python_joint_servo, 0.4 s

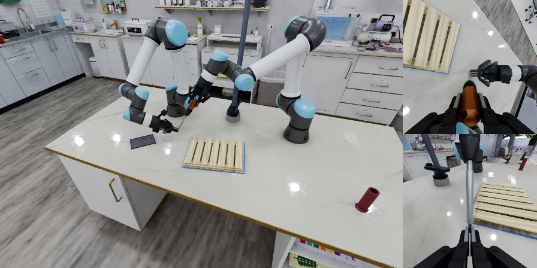R joints -22 10 129 83 57 21, 367 -259 91, -43 76 -48, 87 49 0, 2. L joints 53 6 110 146 87 -96, 306 -151 261, 26 -43 -86, 43 -75 51, 29. Camera 1223 292 805, -73 -32 -60, -39 92 -3
right.servo_j([-0.385, 0.169, 2.249, 1.456, 0.997, 0.367])
right.gripper.move(0.002)
left.servo_j([0.927, 0.102, 1.913, 2.545, 1.522, -1.676])
left.gripper.move(0.029)

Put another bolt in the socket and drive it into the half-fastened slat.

right.servo_j([-0.377, 0.157, 2.249, 1.447, 0.992, 0.373])
right.gripper.move(0.000)
left.servo_j([0.927, 0.101, 1.914, 2.547, 1.522, -1.676])
left.gripper.move(0.010)
